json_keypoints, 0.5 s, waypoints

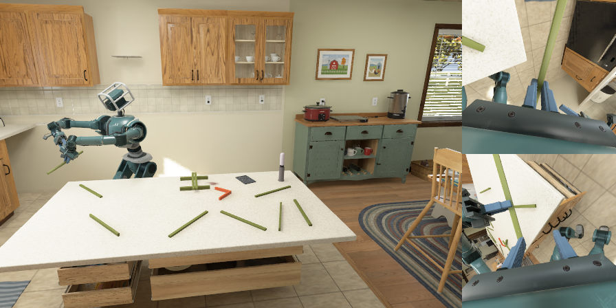R 456 -91 991, 0 66 -75, 1 -75 -66, 56. L 526 62 944, 0 -62 -79, 36 -73 57, 10. Base. Camera 1405 2114 1568, -78 -56 -29, -59 81 0
{"right": {"points": [456.3, -169.9, 1080.9, 455.9, -62.1, 1016.0, 456.4, -119.1, 965.7]}, "left": {"points": [525.8, 135.9, 1038.9, 531.1, 51.0, 953.0, 520.4, 72.8, 935.9]}, "base": [0.0, 0.0, 0.000]}

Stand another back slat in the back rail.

{"right": {"points": [456.5, -165.3, 1061.6, 456.4, -53.8, 1003.2, 456.3, -107.7, 949.6]}, "left": {"points": [525.8, 93.1, 984.2, 525.4, 1.2, 906.4, 525.1, 15.4, 892.2]}, "base": [-0.2, 0.1, 0.000]}
